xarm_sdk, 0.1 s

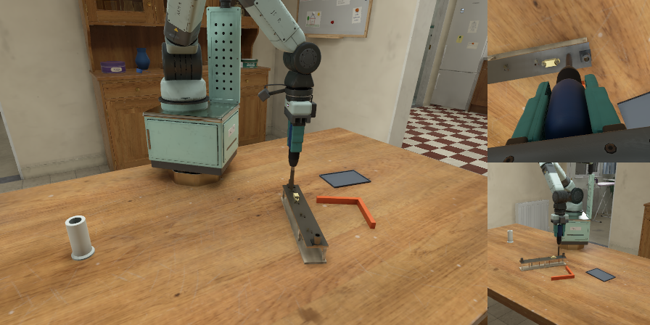R 131 343 193, 0 0 -100, -95 -30 0, 37. Camera 911 387 472, -89 -21 -40, -24 97 2
arm.set_servo_cartesian([130.7, 342.9, 193.1, -180.0, 0.3, -72.4])
arm.set_gripper_position(330)

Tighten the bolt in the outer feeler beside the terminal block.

arm.set_servo_cartesian([130.6, 341.2, 192.1, -179.9, 0.1, -72.4])
arm.set_gripper_position(8)
